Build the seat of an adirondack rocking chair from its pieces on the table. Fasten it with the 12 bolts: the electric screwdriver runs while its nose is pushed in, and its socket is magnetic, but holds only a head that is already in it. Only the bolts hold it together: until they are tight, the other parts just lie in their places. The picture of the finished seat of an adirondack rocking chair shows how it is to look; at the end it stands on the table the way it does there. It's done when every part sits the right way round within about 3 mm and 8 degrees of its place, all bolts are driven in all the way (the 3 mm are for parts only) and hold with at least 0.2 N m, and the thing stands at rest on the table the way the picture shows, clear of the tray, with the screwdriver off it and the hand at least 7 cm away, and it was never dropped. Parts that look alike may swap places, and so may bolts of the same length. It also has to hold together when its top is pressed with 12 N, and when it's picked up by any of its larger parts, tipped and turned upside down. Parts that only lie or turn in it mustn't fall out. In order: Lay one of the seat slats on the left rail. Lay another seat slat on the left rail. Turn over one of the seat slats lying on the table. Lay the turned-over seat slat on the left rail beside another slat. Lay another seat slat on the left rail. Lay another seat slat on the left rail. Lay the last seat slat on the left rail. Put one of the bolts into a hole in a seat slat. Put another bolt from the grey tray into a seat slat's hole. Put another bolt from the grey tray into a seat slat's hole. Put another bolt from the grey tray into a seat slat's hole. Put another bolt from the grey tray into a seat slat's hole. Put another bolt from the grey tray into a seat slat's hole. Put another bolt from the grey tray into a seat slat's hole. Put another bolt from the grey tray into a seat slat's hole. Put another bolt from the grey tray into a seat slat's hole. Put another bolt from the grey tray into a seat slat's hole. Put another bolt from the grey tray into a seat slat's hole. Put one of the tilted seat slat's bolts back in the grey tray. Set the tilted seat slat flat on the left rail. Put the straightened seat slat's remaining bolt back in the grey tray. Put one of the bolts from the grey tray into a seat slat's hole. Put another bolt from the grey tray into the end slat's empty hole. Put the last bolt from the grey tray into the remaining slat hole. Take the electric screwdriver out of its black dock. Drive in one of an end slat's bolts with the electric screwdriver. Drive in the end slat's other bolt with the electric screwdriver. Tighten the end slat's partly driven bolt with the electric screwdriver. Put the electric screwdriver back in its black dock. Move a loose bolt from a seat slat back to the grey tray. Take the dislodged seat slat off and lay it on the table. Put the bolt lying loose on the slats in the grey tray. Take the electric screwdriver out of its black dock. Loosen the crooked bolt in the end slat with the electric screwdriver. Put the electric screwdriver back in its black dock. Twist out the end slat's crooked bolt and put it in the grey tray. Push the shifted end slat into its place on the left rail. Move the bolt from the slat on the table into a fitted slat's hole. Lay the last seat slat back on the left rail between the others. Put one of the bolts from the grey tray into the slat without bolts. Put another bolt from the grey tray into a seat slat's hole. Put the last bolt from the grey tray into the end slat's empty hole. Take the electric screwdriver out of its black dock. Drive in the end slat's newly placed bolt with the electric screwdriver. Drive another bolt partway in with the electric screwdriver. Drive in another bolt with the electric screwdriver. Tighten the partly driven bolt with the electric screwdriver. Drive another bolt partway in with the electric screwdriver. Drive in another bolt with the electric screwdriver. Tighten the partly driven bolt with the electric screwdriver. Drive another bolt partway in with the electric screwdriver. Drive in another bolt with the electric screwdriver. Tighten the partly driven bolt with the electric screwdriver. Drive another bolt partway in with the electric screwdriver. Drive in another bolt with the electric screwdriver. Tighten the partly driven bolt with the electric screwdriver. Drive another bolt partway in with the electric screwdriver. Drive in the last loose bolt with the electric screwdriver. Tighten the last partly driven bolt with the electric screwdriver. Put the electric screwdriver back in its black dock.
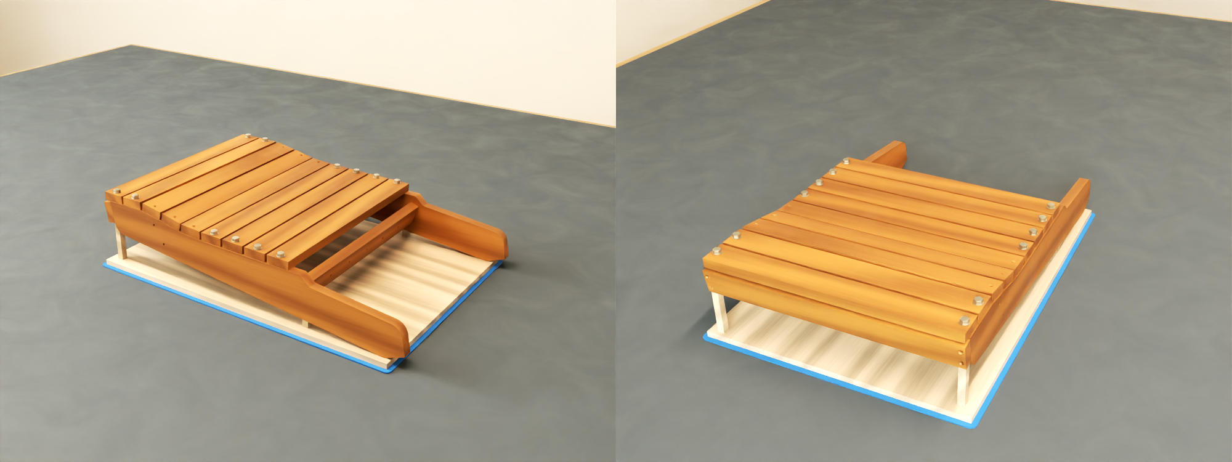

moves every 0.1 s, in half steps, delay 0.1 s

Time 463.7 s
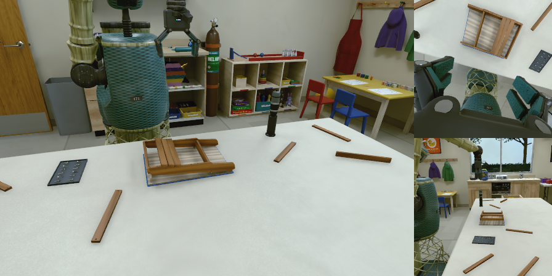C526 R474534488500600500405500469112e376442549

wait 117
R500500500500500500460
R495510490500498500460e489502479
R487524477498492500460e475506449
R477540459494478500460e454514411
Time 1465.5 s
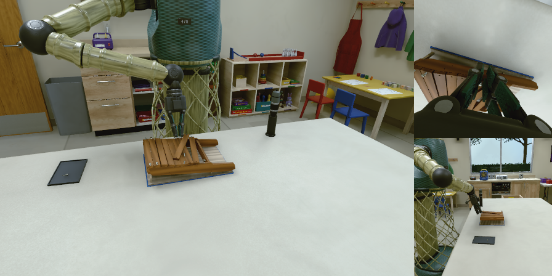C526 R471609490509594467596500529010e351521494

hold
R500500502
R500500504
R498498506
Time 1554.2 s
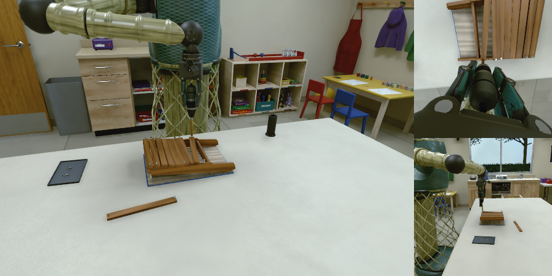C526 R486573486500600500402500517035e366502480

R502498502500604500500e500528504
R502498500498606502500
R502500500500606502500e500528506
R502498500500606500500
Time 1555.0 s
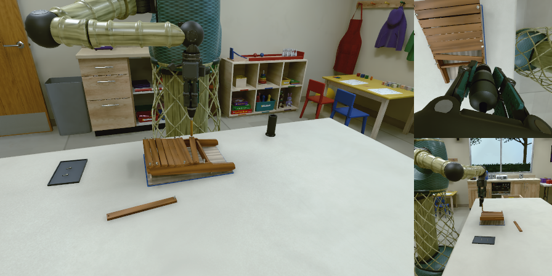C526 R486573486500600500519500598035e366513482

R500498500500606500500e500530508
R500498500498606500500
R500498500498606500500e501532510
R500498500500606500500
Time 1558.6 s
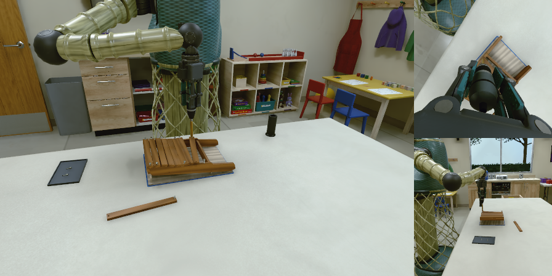C526 R486575486500600500569500428035e366528487

R502500500500404500500
R502498500500398500500e499470490
R500498500500398500500
R500498500500396500500e499470490
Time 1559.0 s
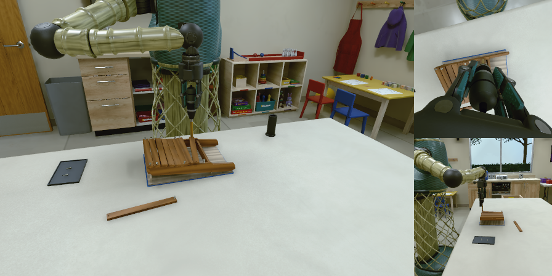C526 R486575486500600500600500491035e366523485

R502498500500398500500
R502498500500396500500e503470490
R502498500500396500500
R502498502500396500500e503472492
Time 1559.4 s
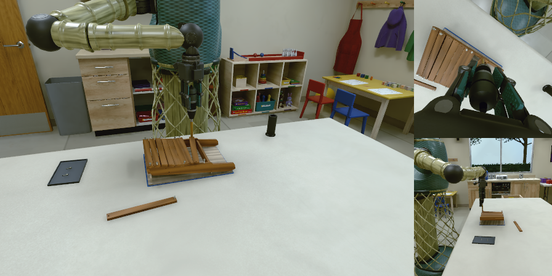C526 R486575486500600500578500563035e366516483

R502498502500396500500
R500498502500396500500e504474494
R500498502500396500500
R500498502500396500500e502476494
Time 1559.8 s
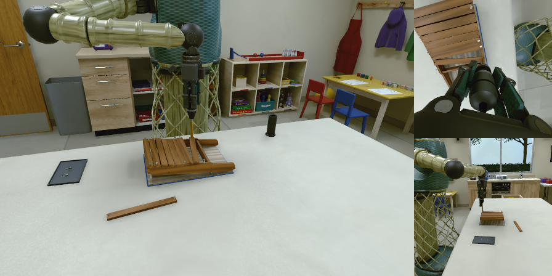C526 R486575486500600500521500598035e366510482

R500498502500398500500
R500498502500396500500e504476494
R500498500500396500500
R500498502500398500500e504476494
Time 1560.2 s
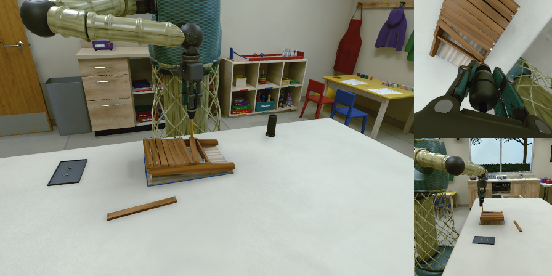C526 R486575486500600500438500578035e366504480

R500498500500398500500
R500498502498398500500e504478496
R500498500500396500500
R500498500500396500500e504478498
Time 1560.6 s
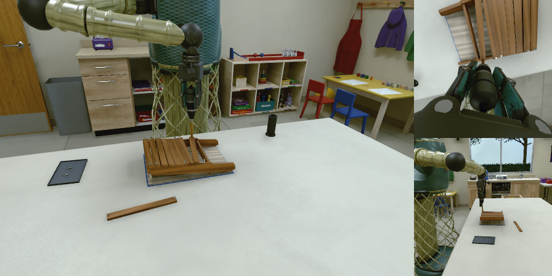C526 R486575487500600500401500514035e367499479

R500498500500396500500
R500498500500396500500e504480496
R500498500500396500500
R500498500500400500500e502482498
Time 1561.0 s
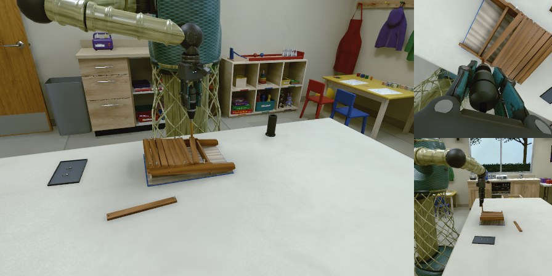C526 R486575486500600500420500440035e368494478

R500498500500416500500
R500498500500440500500
R500498500500468500500
R500498500500488500500
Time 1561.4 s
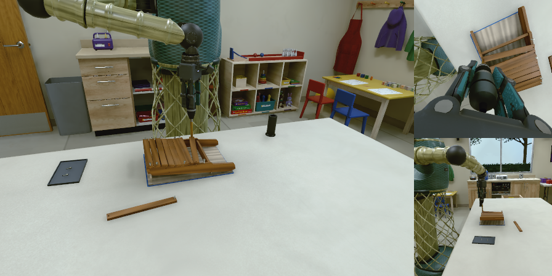C526 R485575486500600500464500407035e368490478

R500498500500498500500
hold
hold
hold
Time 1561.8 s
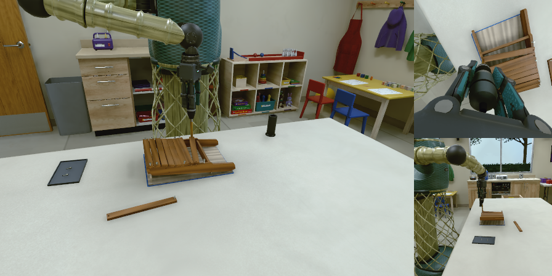C526 R485575486500600500466500406035e368490478

hold
hold
hold
hold
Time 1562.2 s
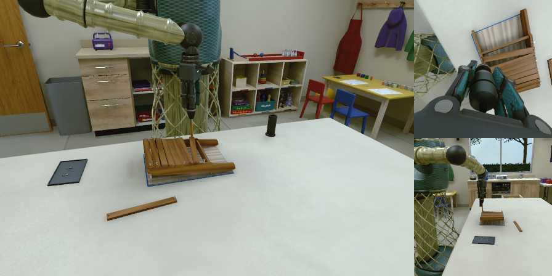C526 R485575486500600500466500406035e368490478

hold
hold
hold
hold
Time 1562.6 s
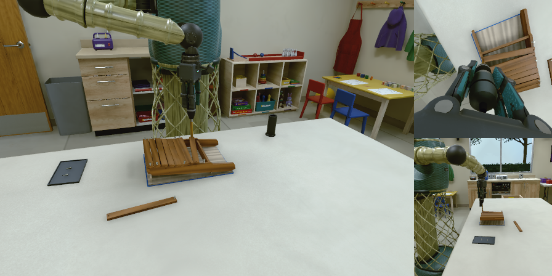C526 R485575486500600500465500406035e368490478

hold
hold
hold
hold
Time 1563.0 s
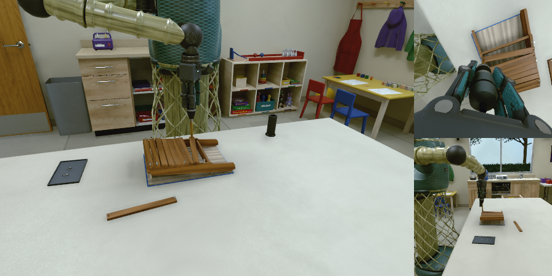C526 R485575486500600500465500406035e368490478

hold
hold
hold
hold
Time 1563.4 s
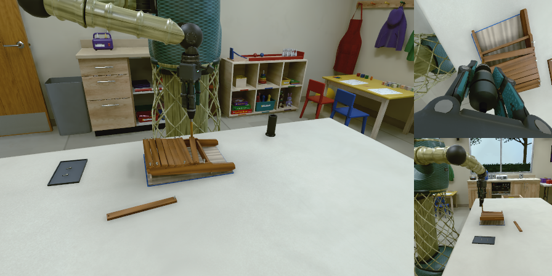C526 R485575486500600500465500406035e368490478

hold
hold
hold
hold
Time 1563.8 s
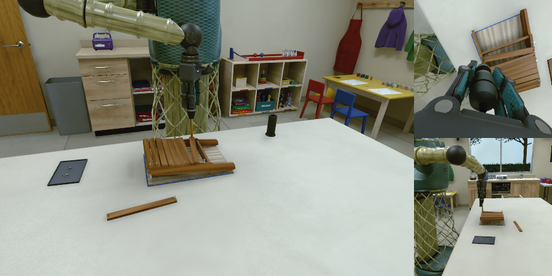C526 R485575486500600500465500406035e368490478

hold
hold
hold
hold
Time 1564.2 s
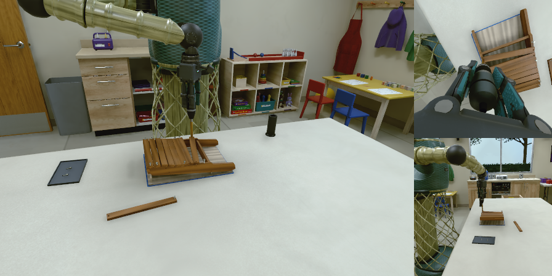C526 R485575486500600500465500406035e368490478

hold
hold
hold
hold
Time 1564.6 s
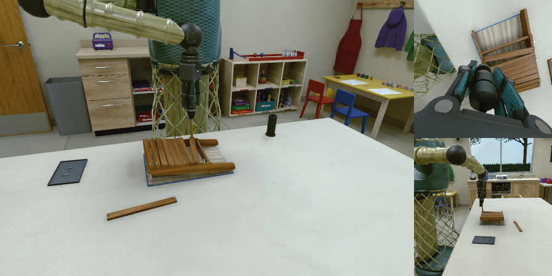C526 R485575486500600500465500406035e368490478

hold
hold
hold
hold
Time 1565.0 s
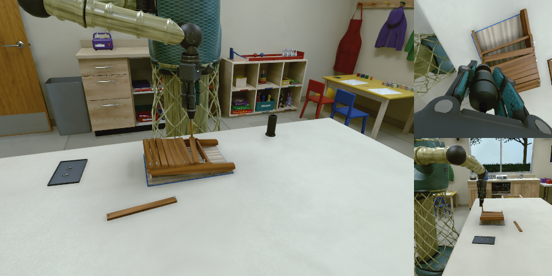C526 R485575486500600500465500406035e368490478

hold
hold
hold
hold
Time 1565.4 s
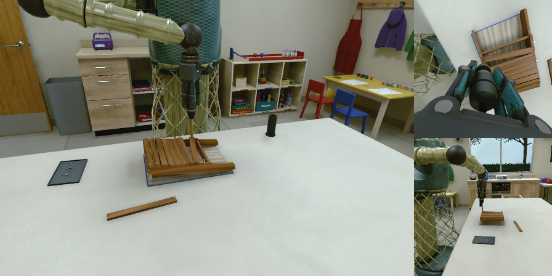C526 R485575486500600500465500406035e368490478

hold
R500496500500504500500
R500492500
R500488502500502500500
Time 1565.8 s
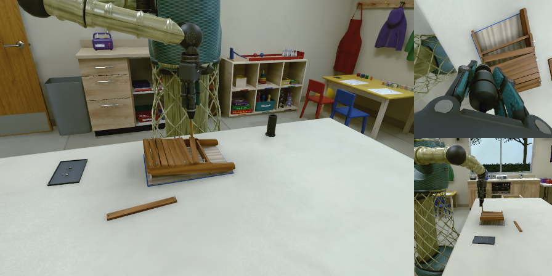C526 R485575486500600500464500407035e368490478

R502486502
hold
hold
R500498500
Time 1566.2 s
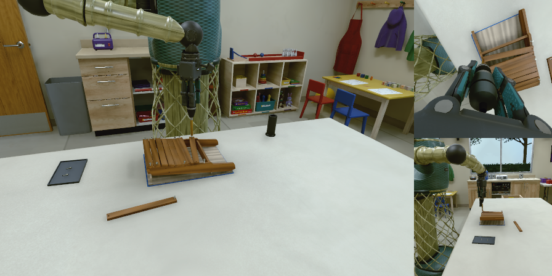C526 R486573486500600500464500407035e368489478

hold
hold
hold
R500498500500504500500e498508500
R500498500500522500500
